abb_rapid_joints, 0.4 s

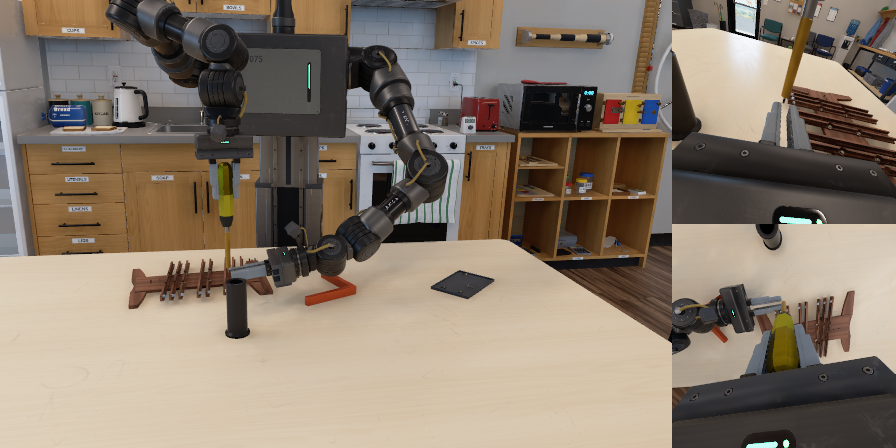R joints 109 5 -117 87 -66 20 -27, 550 -63 248, 0 0 -100, 34 -94 0, 29. L joints 48 22 -93 73 7 23 -128, 545 -46 70, 24 -96 -14, -97 -25 0, 10. Torso joints 772. Base. Camera 1677 187 503, -96 -2 -27, -3 100 2
T_ROB_R: MoveAbsJ [109.2,4.6,-116.9,87.0,-65.9,20.4,-27.2], vmax, fine, tool0;
T_ROB_R: g_MoveTo 28.8;
T_ROB_L: MoveAbsJ [47.7,22.1,-93.2,73.0,7.3,23.2,-128.5], vmax, fine, tool0;
T_ROB_L: g_MoveTo 9.7;
Set_torso [772.0];
Set_base [0.0,0.0,0.0];

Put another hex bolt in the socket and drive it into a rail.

T_ROB_R: MoveAbsJ [112.3,8.5,-118.9,83.5,-67.2,24.7,-35.0], vmax, fine, tool0;
T_ROB_R: g_MoveTo 0.0;
T_ROB_L: MoveAbsJ [54.8,19.8,-99.8,75.5,-1.5,21.8,-130.2], vmax, fine, tool0;
T_ROB_L: g_MoveTo 9.8;
Set_base [-0.2,0.0,0.0];
